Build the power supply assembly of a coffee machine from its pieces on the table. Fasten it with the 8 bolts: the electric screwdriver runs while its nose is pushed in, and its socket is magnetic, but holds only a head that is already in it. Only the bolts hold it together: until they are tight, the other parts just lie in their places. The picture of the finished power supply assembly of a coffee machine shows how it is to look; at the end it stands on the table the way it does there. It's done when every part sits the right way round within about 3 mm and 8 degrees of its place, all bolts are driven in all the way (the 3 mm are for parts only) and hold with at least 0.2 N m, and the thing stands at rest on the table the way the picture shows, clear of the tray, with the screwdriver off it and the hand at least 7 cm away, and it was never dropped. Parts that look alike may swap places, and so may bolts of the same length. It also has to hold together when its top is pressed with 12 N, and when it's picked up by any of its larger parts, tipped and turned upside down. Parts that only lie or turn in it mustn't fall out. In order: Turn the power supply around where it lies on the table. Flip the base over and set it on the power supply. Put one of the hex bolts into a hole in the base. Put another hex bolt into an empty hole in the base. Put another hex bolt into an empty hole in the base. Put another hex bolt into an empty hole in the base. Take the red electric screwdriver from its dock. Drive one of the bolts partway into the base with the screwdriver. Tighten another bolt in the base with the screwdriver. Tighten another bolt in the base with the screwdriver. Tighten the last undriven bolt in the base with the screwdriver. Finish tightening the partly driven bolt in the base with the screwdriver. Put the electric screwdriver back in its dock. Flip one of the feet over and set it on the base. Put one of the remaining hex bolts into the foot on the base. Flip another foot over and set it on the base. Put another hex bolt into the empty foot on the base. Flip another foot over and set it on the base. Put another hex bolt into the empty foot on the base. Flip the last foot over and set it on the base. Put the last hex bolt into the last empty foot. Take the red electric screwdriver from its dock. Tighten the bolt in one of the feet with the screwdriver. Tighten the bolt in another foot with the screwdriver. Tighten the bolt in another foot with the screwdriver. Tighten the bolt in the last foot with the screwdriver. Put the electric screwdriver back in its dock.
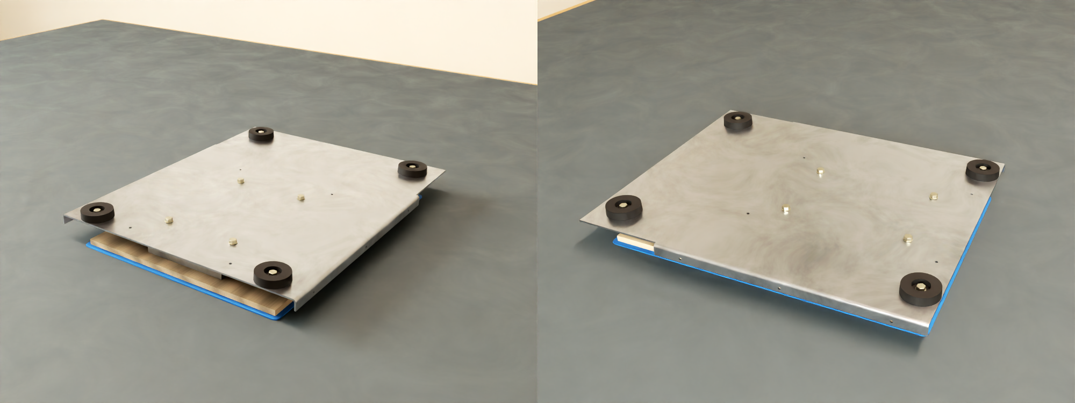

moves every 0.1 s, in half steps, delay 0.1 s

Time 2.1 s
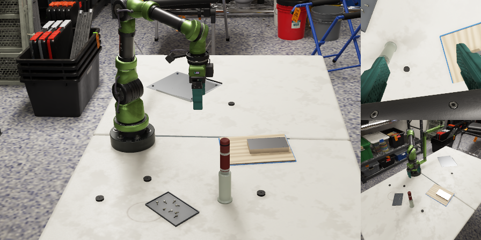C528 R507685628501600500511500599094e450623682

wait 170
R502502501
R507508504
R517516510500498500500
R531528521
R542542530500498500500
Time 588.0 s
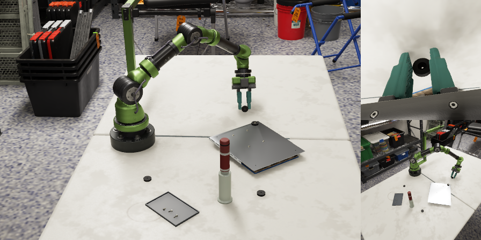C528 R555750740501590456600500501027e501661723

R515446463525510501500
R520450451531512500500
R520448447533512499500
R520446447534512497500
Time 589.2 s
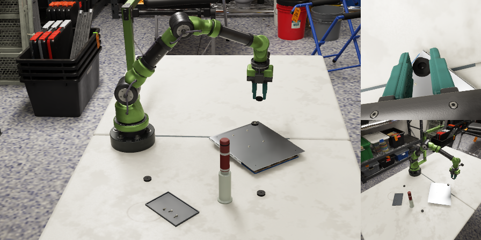C528 R567725711503599515598500478027e494642685

R528496428533512491500
R530494429532514489500e496516424
R532494429532514489500
R533494426532512489500
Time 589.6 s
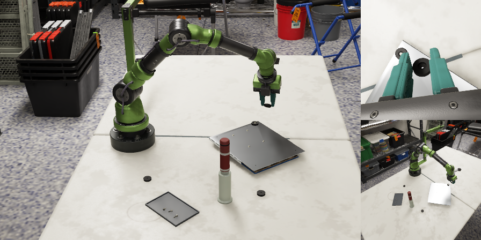C528 R573724695513592538595500468027e493644669

R533496426532512489500
R532500427532512487500
R530506436530512488500
R528516444527512486500
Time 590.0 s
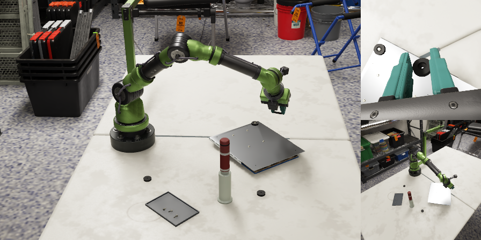C528 R580723678525578557591500459027e493651654

R528530442527512486500
R529538440529512486500
R527540441531514483500
R525540441528514482500
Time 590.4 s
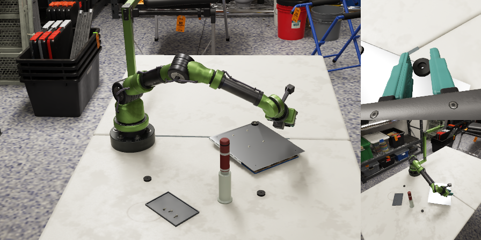C528 R587730663541558571587500450027e494669638

R523538448525510485500
R516536460518508489500
R508534477510506493500
R504532491
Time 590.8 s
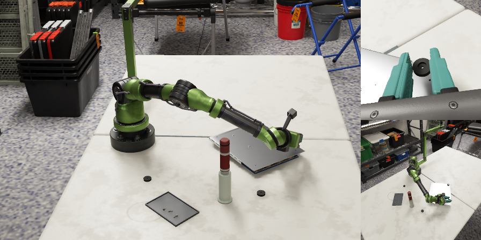C528 R591737654551542575583500444027e494682633

R501526498
R500518500
R500512500
R500506500
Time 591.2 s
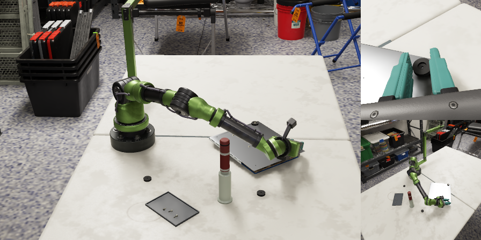C528 R591743652552540576582500443027e495687632

hold
hold
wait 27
R500502500
R500504500
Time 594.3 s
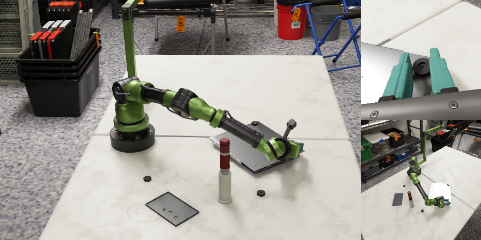C528 R591744652552540575582500443027e495687632

R500506500
R500506500
hold
hold
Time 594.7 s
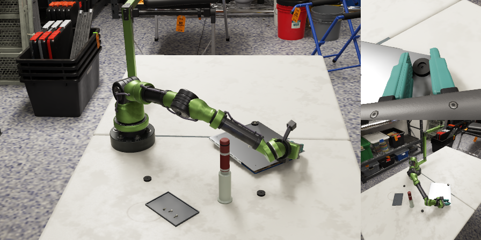C528 R591745652552540575582500443027e495688632

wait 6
R500500500500500500515
R500500500500500500511
hold
hold
hold
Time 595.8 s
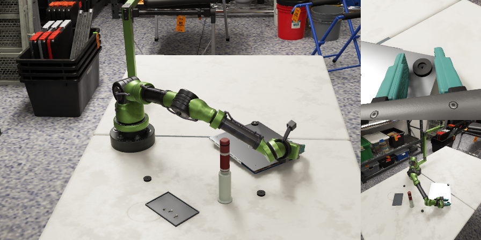C528 R591745652552540575582500443038e495688632

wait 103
R498494501
R496484499
R494468493
R491454490
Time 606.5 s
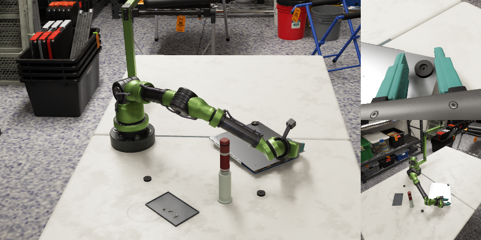C528 R591741652552540575582500443038e494685632

R478458487497502503500e472458489
R458474485491506507500
R436486485488508510500
R414494489485512513500e437404503
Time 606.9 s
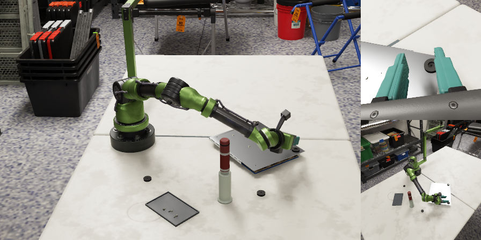C528 R584735649553545572580500441038e488677630

R402498492481514516500e442390529
R399500489480514516500e456392550
R405498487481512516500e465406562
R414496489483512515500e475422565
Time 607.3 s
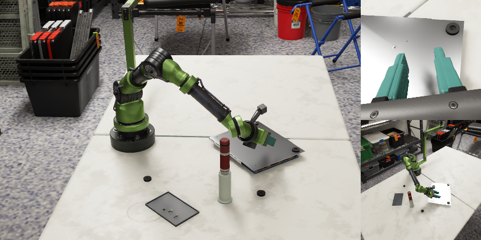C528 R562734647554560558573500432038e476654635

R428496487487510514500e481442557
R445498482491506511500
R446500471491506511500
R435504454487510514500e485474529
